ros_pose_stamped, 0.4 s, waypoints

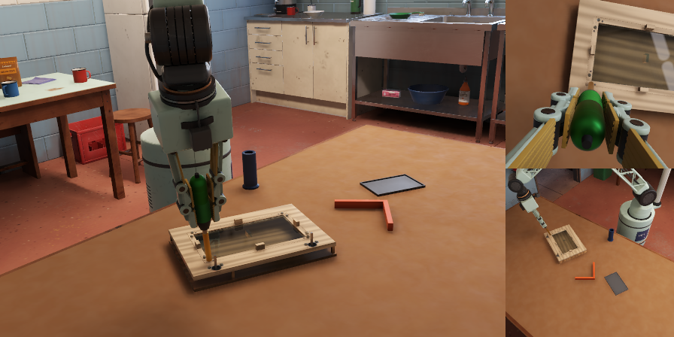R -100 -773 164, 6 25 -97, 100 5 8, 31. Base. Camera -252 -1659 574, 26 90 -35, 95 -29 -5
pose: {position: {x: -0.0995, y: -0.7725, z: 0.1644}, orientation: {x: -0.678, y: -0.723, z: -0.114, w: 0.064}}
gripper: {position: 0.0308}
base: {forward: 0.0000, left: 0.0000, turn_left: 0.000}

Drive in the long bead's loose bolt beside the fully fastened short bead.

pose: {position: {x: -0.0930, y: -0.7518, z: 0.1670}, orientation: {x: -0.683, y: -0.728, z: -0.053, w: 0.033}}
gripper: {position: 0.0200}
base: {forward: 0.0001, left: 0.0000, turn_left: 0.000}
